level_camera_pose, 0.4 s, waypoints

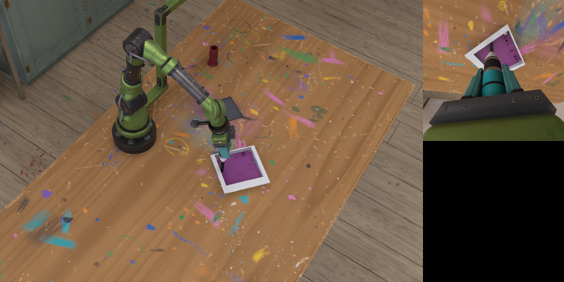R 142 1487 1042, 25 97 -2, 10 0 100, 40. Camera 1657, 5 81 59, 100 -6 0
R536872511525597498510500600040

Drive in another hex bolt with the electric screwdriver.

R535872510522597487552500585031
